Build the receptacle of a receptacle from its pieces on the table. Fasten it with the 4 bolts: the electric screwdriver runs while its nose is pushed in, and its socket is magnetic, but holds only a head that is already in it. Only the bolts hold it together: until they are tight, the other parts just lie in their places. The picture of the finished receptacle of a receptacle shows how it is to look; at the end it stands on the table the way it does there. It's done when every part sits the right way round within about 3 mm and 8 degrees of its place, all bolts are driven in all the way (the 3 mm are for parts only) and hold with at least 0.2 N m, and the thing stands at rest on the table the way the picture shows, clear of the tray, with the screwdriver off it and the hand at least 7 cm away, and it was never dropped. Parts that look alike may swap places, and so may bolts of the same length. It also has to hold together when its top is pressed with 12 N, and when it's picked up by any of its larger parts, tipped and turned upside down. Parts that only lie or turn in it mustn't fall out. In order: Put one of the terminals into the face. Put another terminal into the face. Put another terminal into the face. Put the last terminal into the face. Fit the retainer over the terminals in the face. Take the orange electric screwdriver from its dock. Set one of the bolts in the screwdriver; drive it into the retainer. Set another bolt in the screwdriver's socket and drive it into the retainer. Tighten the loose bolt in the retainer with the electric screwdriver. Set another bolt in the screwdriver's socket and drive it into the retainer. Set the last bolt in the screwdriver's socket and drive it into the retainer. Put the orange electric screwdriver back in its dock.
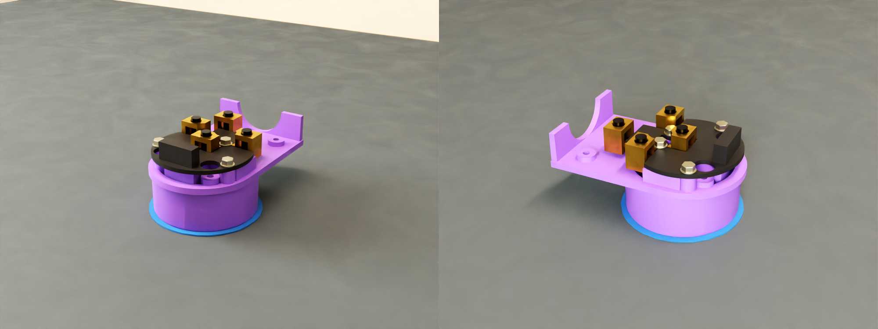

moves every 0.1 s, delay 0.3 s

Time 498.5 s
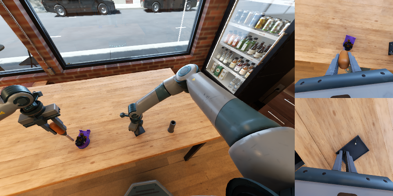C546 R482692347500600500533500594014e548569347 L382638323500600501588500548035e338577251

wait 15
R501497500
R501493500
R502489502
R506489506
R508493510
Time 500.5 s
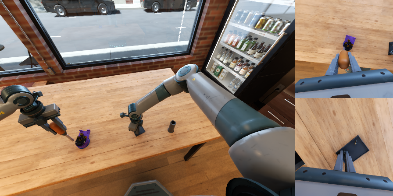C546 R482692347501600500533500594008e548569347 L382638323500600501588500548035e338577251

R509501510
R506506507
R504508503
R501506501501500500500
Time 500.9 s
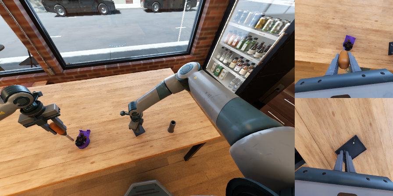C546 R483689348500600500533500594008e549567348 L382638323500600501588500548035e338577251

hold
R501501499501500500514
R501500499500500500509
hold
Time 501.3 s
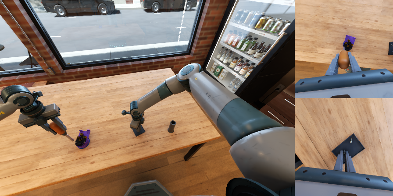C546 R485691350501600500533500594008e550569348 L382638323500600500588500548035e338577251

hold
hold
hold
hold
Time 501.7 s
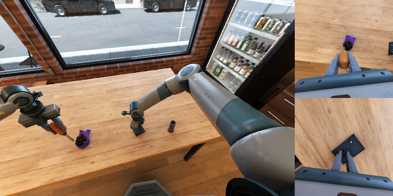C546 R485692350501600500533500594017e550569348 L382638323500600501588500548035e338577251

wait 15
R501496499
R501493499
R501487499500503501500
R502483499500507501500
R501482500500516500500
R500483500500526500503e501490501
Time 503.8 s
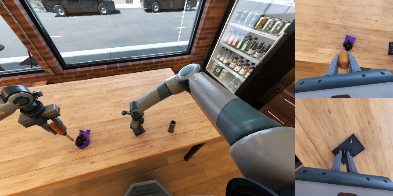C546 R484691350501600500533500594017e550569348 L382638323500600500588500548035e338577251

R499486500500537500500
R498488500500545500496
R499491499500550500500
R499492499500552500500e501502500
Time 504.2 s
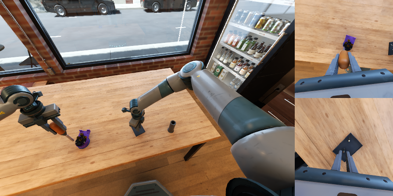C546 R484686350500600500546500589020e552566348 L382638323500600501588500548035e338577251

R499492500501553500500
R498492500501553500500
R498492500500553500500e500502500
R498493499500553500503
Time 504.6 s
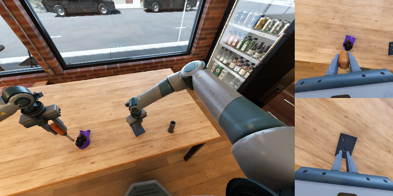C546 R484684351500600500585500553016e553566348 L382639323500600500588500548035e338577251

R499492500500553500500
R499492500500553500496
R500492500500553500500e501503500
R499492499500553500500
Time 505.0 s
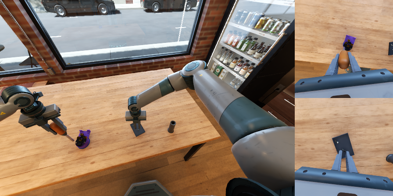C546 R483681351500600500600500496019e553566348 L382638323500600501588500548035e338577251

R499492500500553500500
R498492500500553500500e500502500
R498493500500553500500
R499493500500553500503
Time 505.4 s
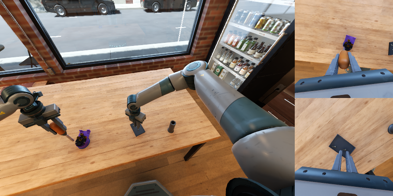C546 R482678351501600500580500440015e554566348 L382638323500600500588500548035e338577251

R499493499500551500500
R499493499500547500500e500503499
R500495499500537500495
R500496499500527500500
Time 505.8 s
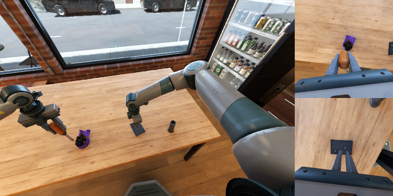C546 R481676351501600500532500405015e555566348 L382637323500600501588500548035e338576251

R500498499500516500500
R500498499
hold
hold
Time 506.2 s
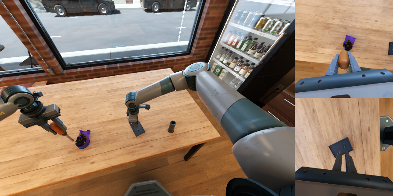C546 R481675351501600500487500401013e556568348 L382638323500600501588500548035e338577251

hold
hold
hold
hold
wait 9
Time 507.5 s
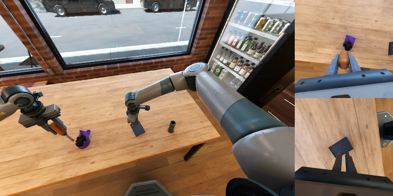C546 R481675351501600500480500402013e556568348 L382638323500600501588500548035e338577251

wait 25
R501500499500501500503
R501507500500505500500
R501516500500509500494
R501526501501512500500
R501531501501512501500
R501532501501509501500e493523495
R502528500
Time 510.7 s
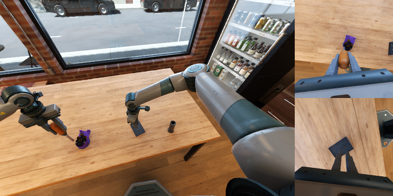C546 R481677352501600499476500403016e556569348 L382638323500600501588500548035e338577251

R502523500500502500500
R502517499
R501512499
R501508499
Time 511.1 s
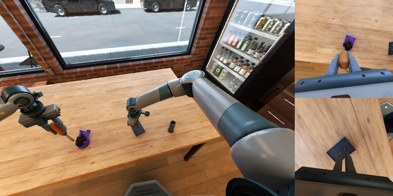C546 R480687352500600500466500406010e554576346 L382638323500600500588500548035e338577251

hold
hold
R501501499500500500490
hold
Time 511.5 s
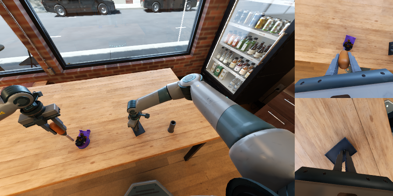C546 R481692352501600500465500406010e553580345 L382638323500600501588500548035e338577251

hold
hold
hold
hold
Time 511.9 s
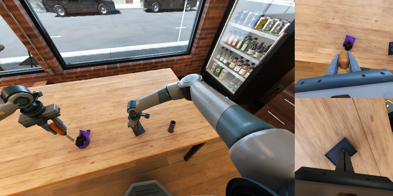C546 R481692352501600500465500406003e553580345 L382638323500600501588500548035e338577251

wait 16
R501500499
R501496499 L507496502
R501491499 L514494505
R499481498500501501500 L528490511
R497473498500503502500 L539487516
R491470497498510506500e508486504 L551484521e521516551
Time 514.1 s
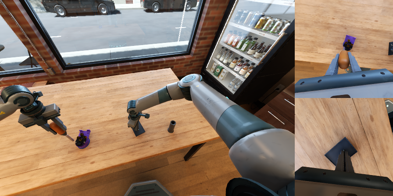C546 R481692352501600500465500406003e553580345 L382638324500600500588500548035e338577251

R484472495495517509500 L557482525e522505558
R474479493491527514500 L556482524e522495557
R466485490487535518500 L551484521e520490551
R460490489483541520500 L538488514e515489537
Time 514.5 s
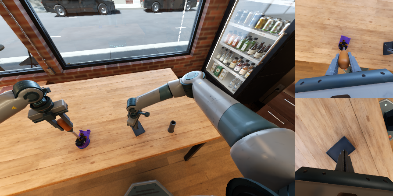C546 R480685352499600500462499408003e555576347 L393635328500600500588500548035e342581261

R458492489480543521500 L526492509
R457493489477543520500 Le505494513
R457493488474542519500 L506496501
R457494488471540518500
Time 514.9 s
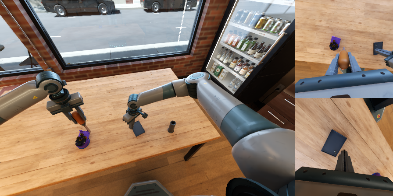C546 R469680349480598491434480427003e560579345 L409630335499600500588500548035e349580278

R457493489468538517500e506543481
R457494490465536516500
R457493490463535516500
R456494490461532514500
